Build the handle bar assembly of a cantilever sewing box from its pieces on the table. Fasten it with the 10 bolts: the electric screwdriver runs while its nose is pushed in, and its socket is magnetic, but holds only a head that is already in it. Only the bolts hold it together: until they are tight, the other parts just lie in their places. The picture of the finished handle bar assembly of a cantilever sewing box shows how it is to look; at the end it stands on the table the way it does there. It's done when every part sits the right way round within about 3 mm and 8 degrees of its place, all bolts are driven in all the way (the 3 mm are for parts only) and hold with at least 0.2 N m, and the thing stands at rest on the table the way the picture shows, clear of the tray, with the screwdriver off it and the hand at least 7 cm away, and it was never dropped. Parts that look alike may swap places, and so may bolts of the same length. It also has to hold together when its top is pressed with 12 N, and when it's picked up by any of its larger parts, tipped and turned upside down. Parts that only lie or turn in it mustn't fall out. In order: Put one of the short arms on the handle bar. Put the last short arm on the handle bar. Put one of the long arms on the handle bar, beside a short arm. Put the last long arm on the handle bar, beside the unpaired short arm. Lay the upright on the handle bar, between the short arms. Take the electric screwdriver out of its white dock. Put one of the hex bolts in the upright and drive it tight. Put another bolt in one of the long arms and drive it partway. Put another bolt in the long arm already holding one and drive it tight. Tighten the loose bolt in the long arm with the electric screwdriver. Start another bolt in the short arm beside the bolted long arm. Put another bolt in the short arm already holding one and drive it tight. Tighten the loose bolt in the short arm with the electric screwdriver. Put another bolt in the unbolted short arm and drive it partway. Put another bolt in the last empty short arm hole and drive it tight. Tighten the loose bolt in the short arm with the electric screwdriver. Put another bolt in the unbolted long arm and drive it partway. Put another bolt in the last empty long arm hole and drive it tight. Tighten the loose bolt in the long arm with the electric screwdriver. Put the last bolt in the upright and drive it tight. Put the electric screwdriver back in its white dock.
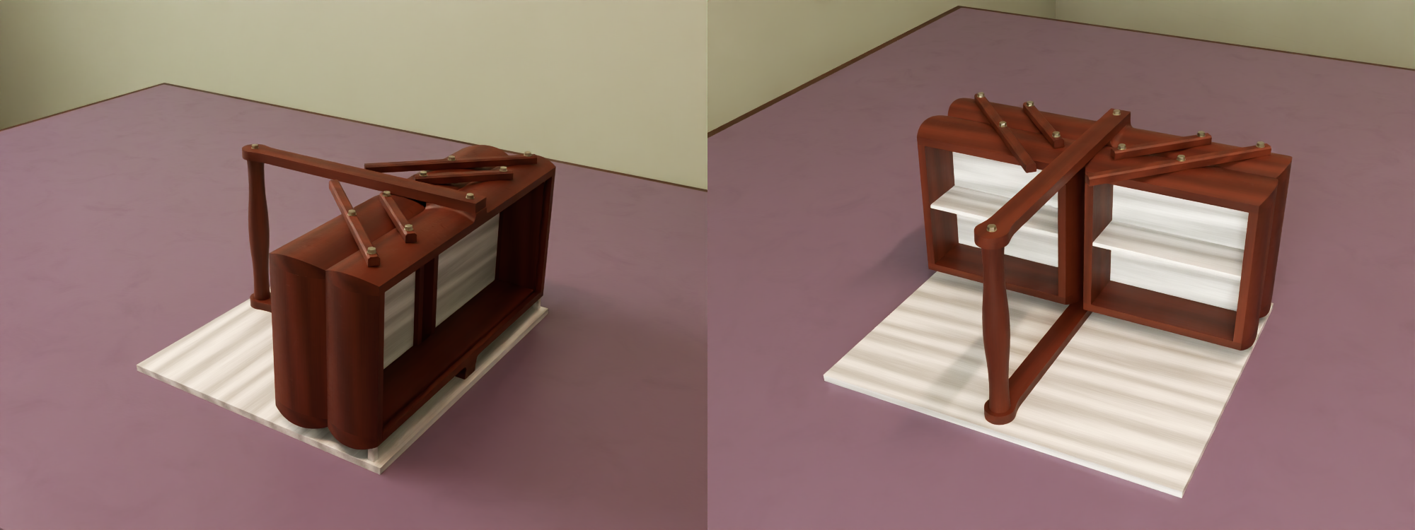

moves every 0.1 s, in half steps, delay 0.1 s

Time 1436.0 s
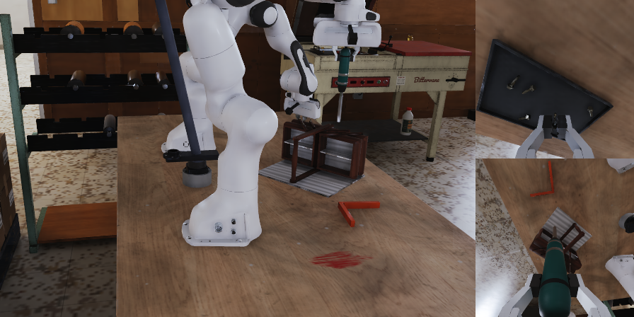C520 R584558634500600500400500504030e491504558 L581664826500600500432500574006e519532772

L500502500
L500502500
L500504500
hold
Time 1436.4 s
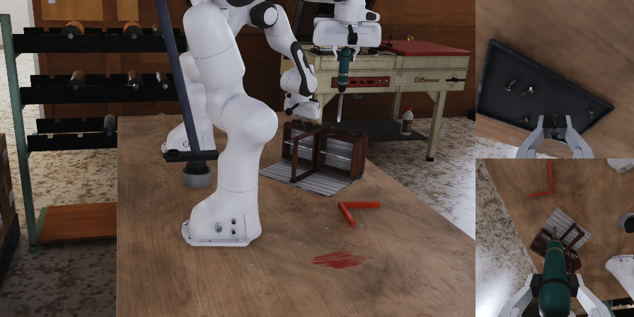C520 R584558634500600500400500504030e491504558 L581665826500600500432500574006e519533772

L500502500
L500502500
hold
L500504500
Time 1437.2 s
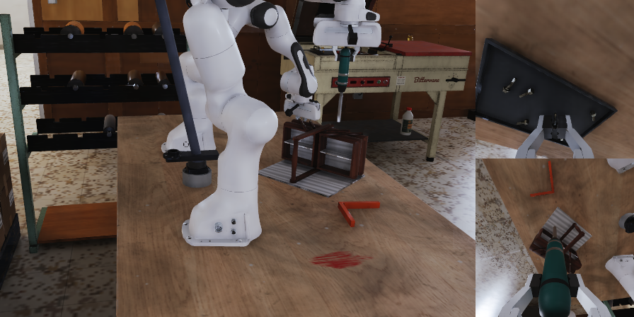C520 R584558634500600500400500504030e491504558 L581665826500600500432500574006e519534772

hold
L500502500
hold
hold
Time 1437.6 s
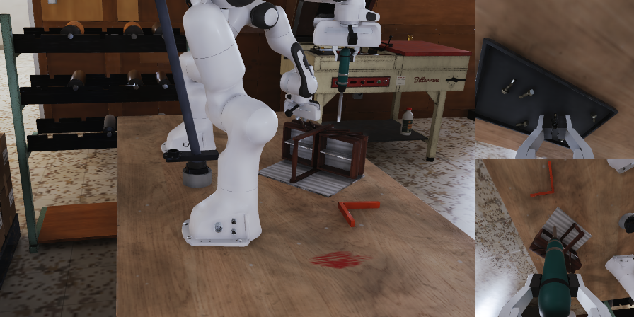C520 R584558634500600500400500504030e491504558 L581666826500600500432500574006e519534772

L500500500
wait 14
L500498500500500500514
L500498500500500500509
hold
hold
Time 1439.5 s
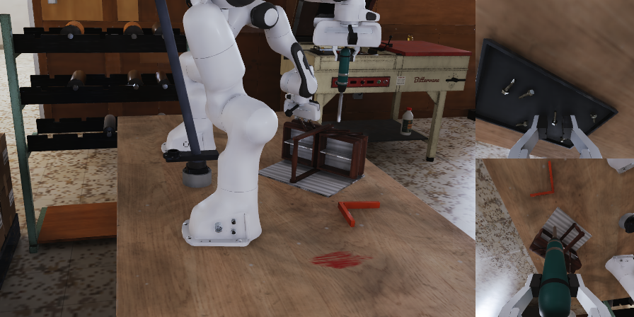C520 R584558634500600500400500504030e491504558 L581666826500600500432500574020e519534772

hold
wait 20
L500498500
L502490500
L504480499500502500495
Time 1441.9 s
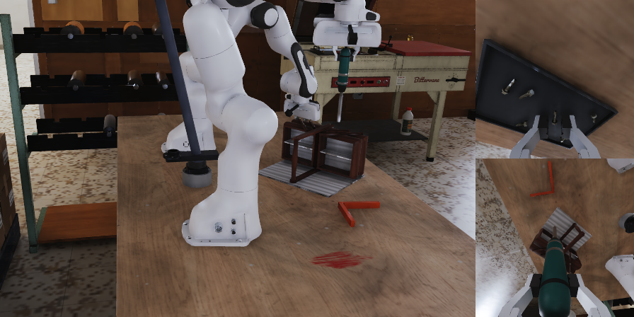C520 R584558634500600500400500504030e491504558 L581666826500600500432500574015e519534772

L510468501500512502500
L516460500500522502500
L527456499500528500500
L532462498498530500500
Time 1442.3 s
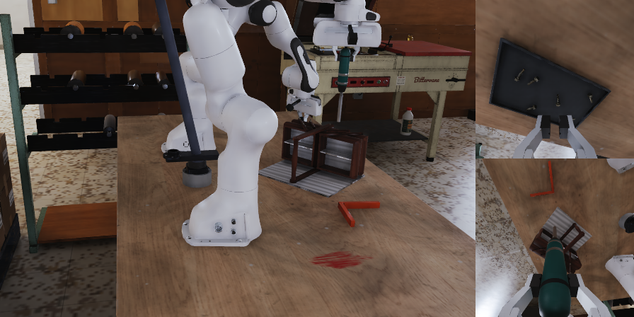C520 R584558634500600500400500504030e491504558 L584659826500600500441500581010e518531771

L525474498500524502500
L515486500500514502500
hold
L502498500
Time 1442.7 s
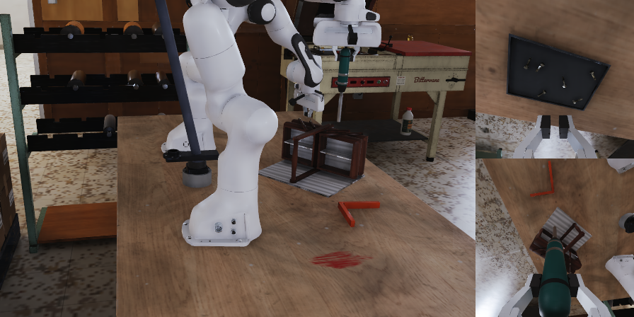C520 R584558634500600500400500504030e491504558 L588654826499600500454500589010e517530770

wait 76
L500500500500502500500
L498500500500510500500
L498500500500522500500
L496502499500540498500
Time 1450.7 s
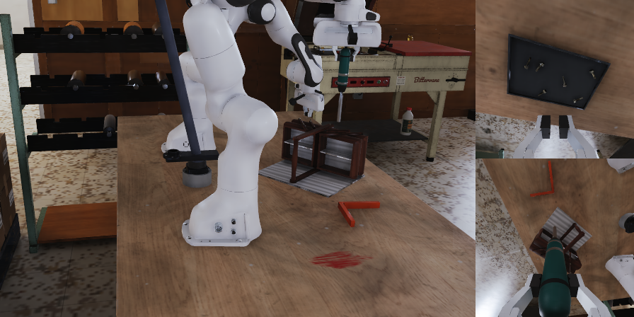C520 R584558634500600500400500504030e491504558 L588654826499600500455500589010e516530771

L494502500500554500500
L489502501500562500500
L492502500500564500500
L492502500500564500500
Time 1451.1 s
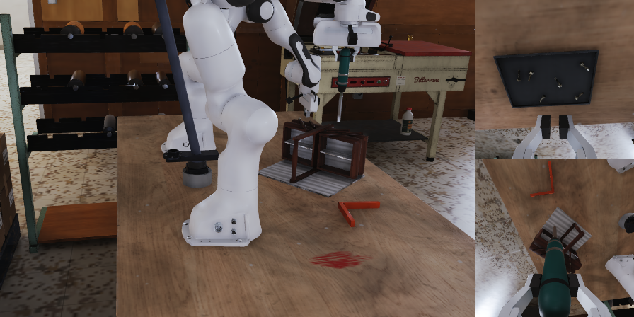C520 R584558634500600500400500504030e491504558 L587654826499600500492500600010e514529773

L492502498498562500500
L492502500498562500500
L492502500500562500500
L492500500500562500500
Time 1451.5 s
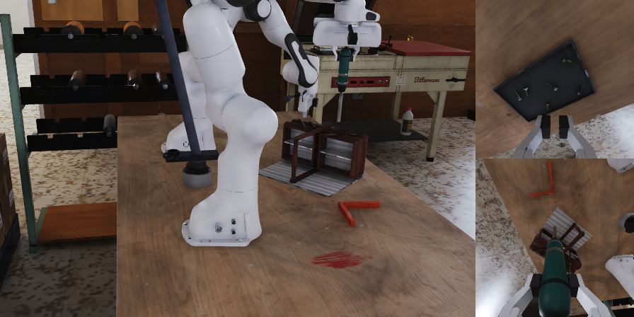C520 R584558634500600500400500504030e491504558 L585655826499600500538500592010e511529776

L492500500500562500500
L493500502500564500500
L494500499498564500500
L492500500498562500500
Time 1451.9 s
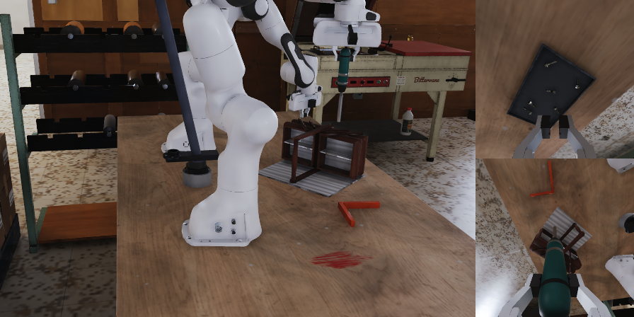C520 R584558634500600500400500504030e491504558 L584655826499600501577500564010e509528779

L492500500500562500500
L492500498500562498500
L492502498500562500500
L492502500500562500500
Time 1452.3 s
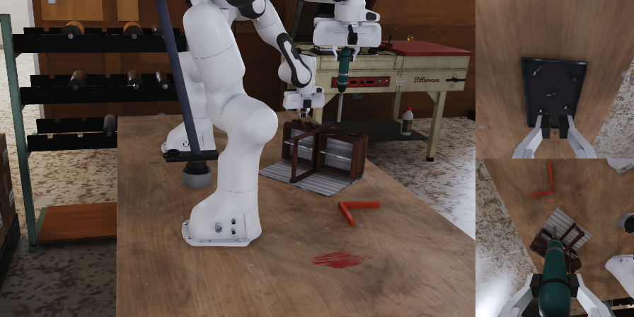C520 R584558634500600500400500504030e491504558 L582655826500600501598500522010e505528781

L494504500498564500500
L493504502498564500500
L494506500500562500500
L496506499500562500500
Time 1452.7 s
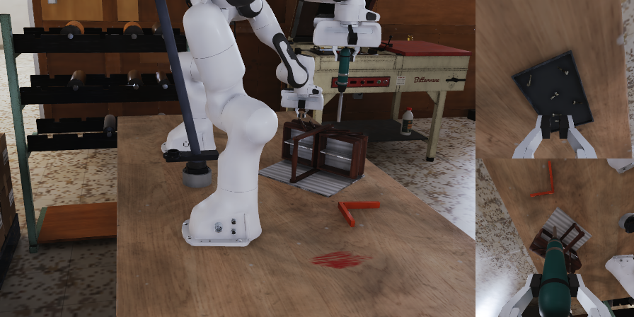C520 R584558634500600500400500504030e491504558 L581655826500600500597500474010e502529785

L496508499500562500500
L496510501500558500500
L496514501500548500500
L498520500498528500500
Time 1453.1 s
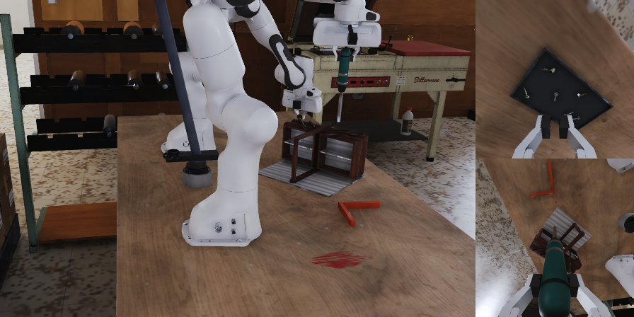C520 R584558634500600500400500504030e491504558 L580657826500600501575501434010e500530788

L500524500
hold
L500504500
hold
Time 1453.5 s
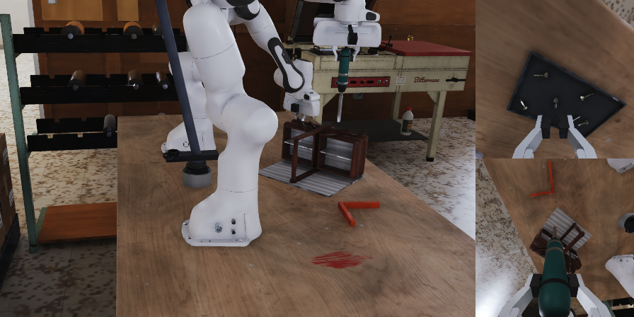C520 R584558634500600500400500504030e491504558 L580661826500600500566500425010e500533791

hold
hold
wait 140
L498506500500504502500
L498512500500512502500
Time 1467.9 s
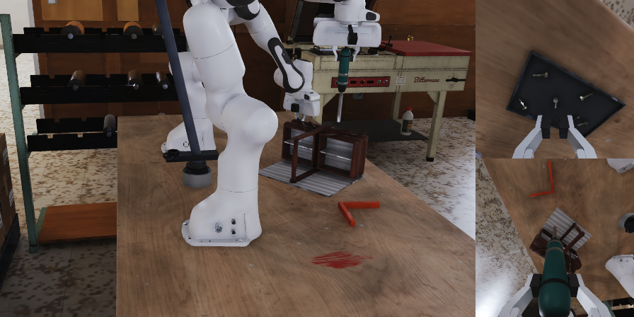C520 R584558634500600500400500504030e491504558 L580661826500600500566500425010e500532790

L499516498500512502500
L500512500
L500510500
L498508500
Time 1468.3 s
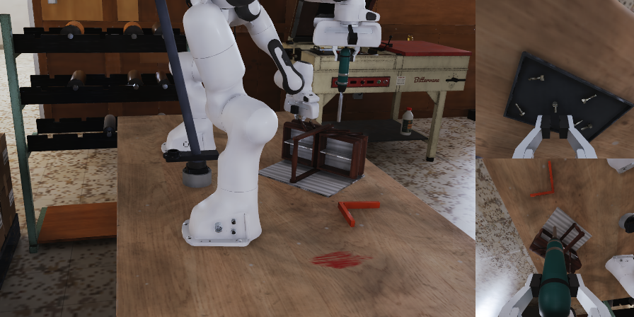C520 R584558634500600500400500504030e491504558 L580663826499600500561500421010e501534792

L500508498
L500506498
hold
L500504500
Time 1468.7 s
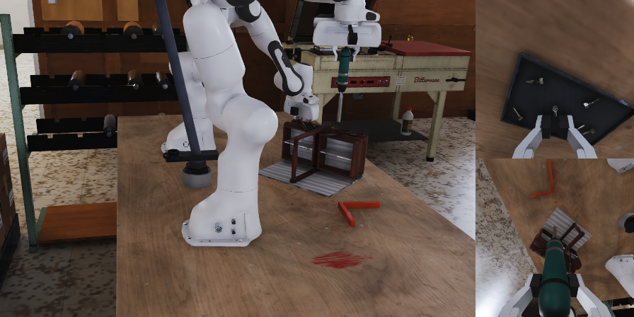C520 R584558634500600500400500504030e491504558 L580665825499600500562500421010e502535792

hold
L500506500
hold
L500504500
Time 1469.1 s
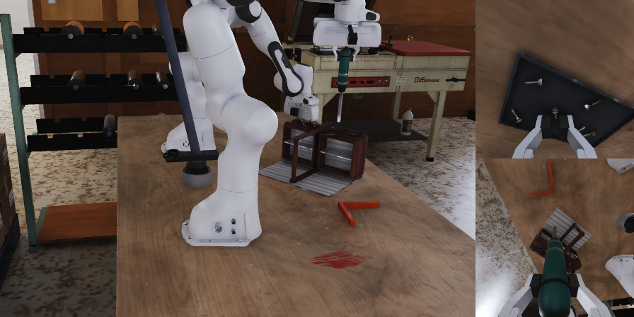C520 R584558634500600500400500504030e491504558 L580666825499600500561500421010e502536792

hold
L500502500
L500502500
hold
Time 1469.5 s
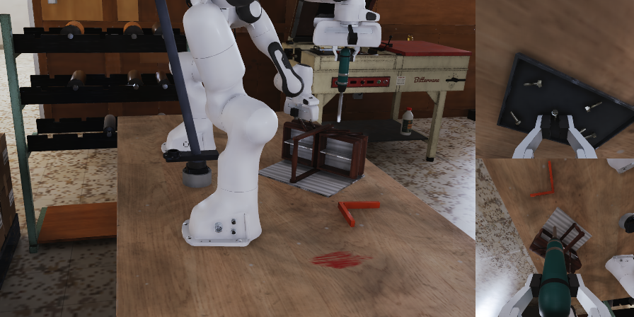C520 R584558634500600500400500504030e491504558 L580666825499600500562500421010e502536792

hold
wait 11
L500500500500500500497
hold
hold
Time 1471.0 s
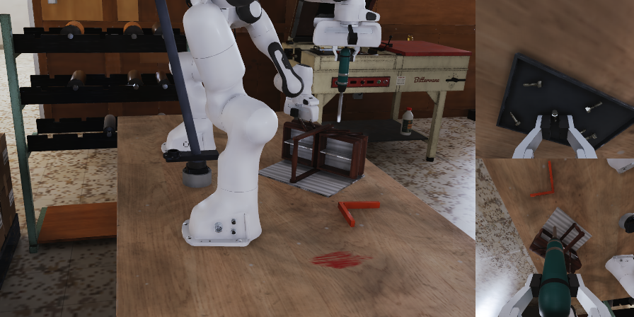C520 R584558634500600500400500504030e491504558 L580667825499600500562500421010e502536793

hold
L501500502
L503500503
L505500503
hold
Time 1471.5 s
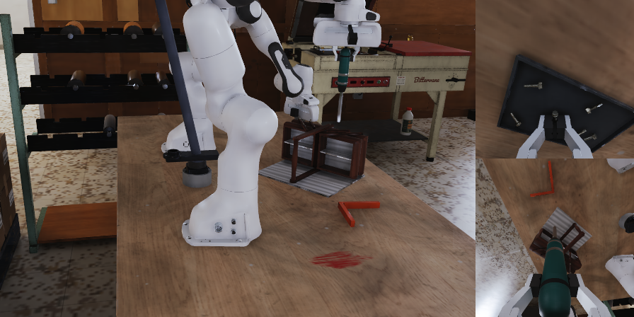C520 R584558634500600500400500504030e491504558 L580667826499600500562500421004e502536793

L500502500500500500495
hold
L500500500
hold
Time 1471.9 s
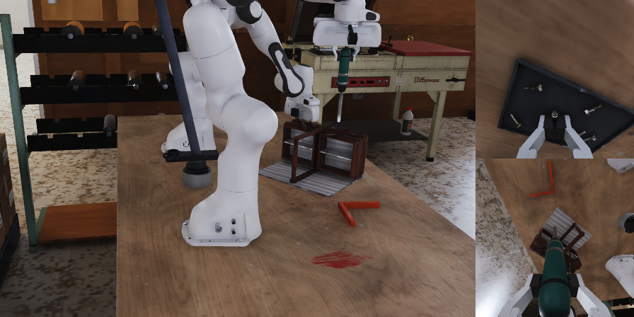C520 R584558634500600500400500504030e491504558 L580667826499600500562500421004e503537793

hold
hold
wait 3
Le495502505
hold
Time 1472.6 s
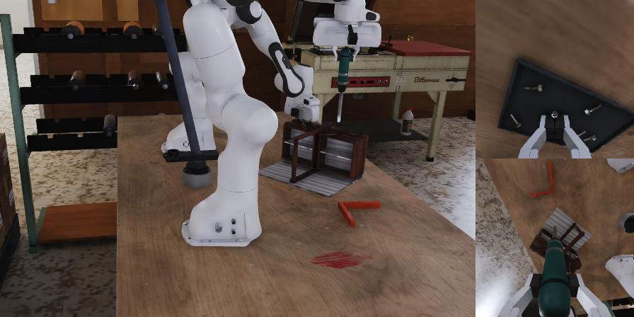C520 R584558634500600500400500504030e491504558 L580667826499600500561500421001e503537793

hold
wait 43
R500498502
R497494512 L500490500
R496490526 L500478498
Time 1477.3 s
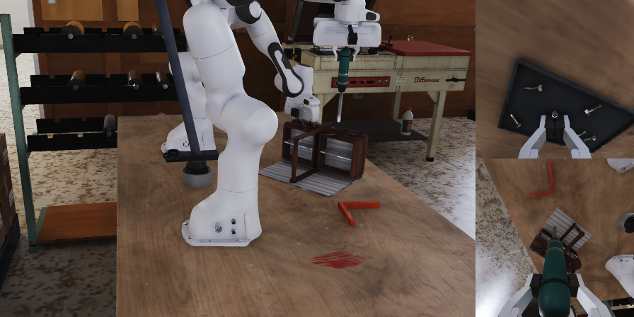C520 R584558634500600500400500504030e491504558 L580667826499600500562500421001e502537793

R492484549 L500458492500498500500
R488478571 L499448479498494501500
R484472589 L501446449495480505500
R483468599 L500456419489466510500
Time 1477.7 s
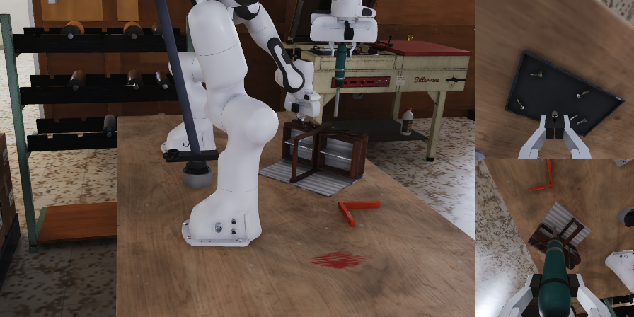C520 R583555644500600500400500504030e495503562 L580659824499600499563500422001e499532790

R482468603 L500466411484454513500
R484470603 L497472423482446516500
R483472601 L497474431481444518500
R483474599 L500472434482444520500
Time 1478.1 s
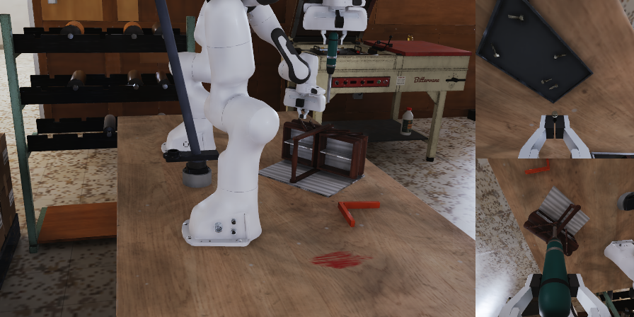C520 R580549662500600500400500504030e506503571 L580652809494599491582499442001e499524782

R486476589 L501474432484444523500
R489480576500500500500 L499474432485444527500
R493484552 L499474432487446528500
R494490532 L503474433486446530500
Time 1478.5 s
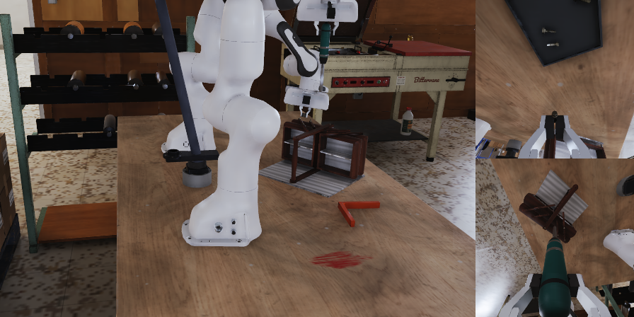C520 R576543684500600500400500504030e517506581 L579646793485595474598511485001e499521777

R499494514 L504474433488446532500
L503476433489448534500
L500474434491450535500
L500474436493450537500
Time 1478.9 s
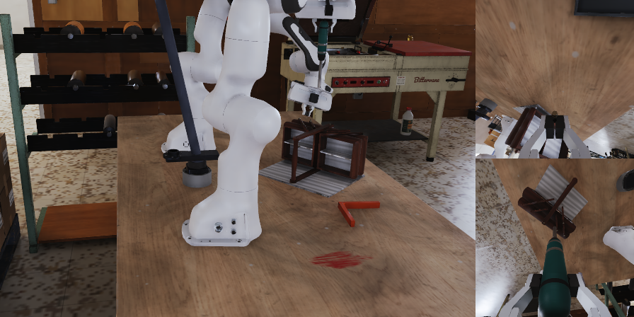C520 R576542688500600500400500504030e519507584 L580640779478588459592533522001e501520773

R500498500 L500474434492452539500
L499476432494454542500
L499476432496454542500
L501474432496456542500
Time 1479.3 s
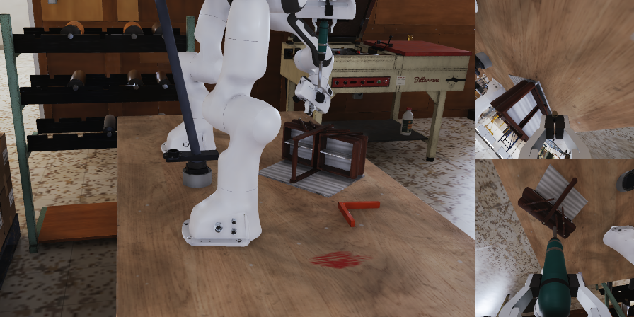C520 R576542688500600500400500504030e519507584 L579635765471579446565558550001e503519770

L503474433497458545500
L504472435496460547500
L502472435498462549500
L500472434497464551500
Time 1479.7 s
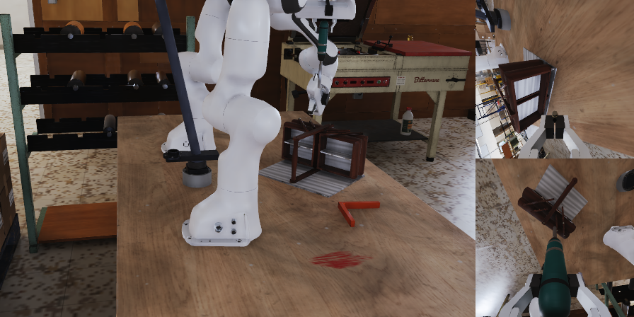C520 R576542688500600500400500504030e519507584 L580629751466568435524573564001e505519767

L500474434499466551500
L502476436499468551500
L502476436501470554500
L498474435500472556500
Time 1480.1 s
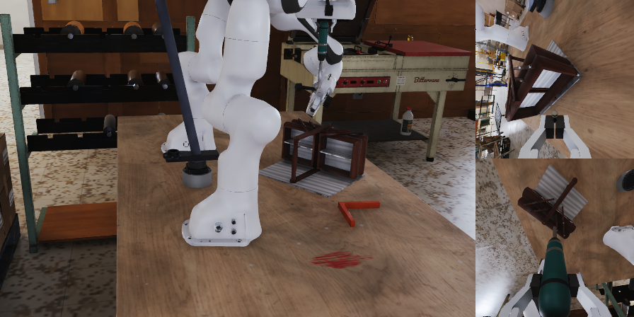C520 R576542688500600500400500504030e519507584 L580624738461556427484574565001e508520765

L498472434502474556500
L498474434502476556500e511506497
L499474432502478556500
L499474432504480559500
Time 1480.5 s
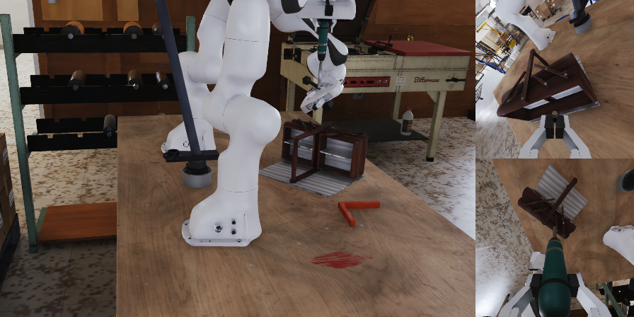C520 R576542688500600500400500504030e519507584 L580618722457538418439554558001e510521764

L500474428504482559500
L501474424504486559500
L498474417503490552500
L493476412502492542500
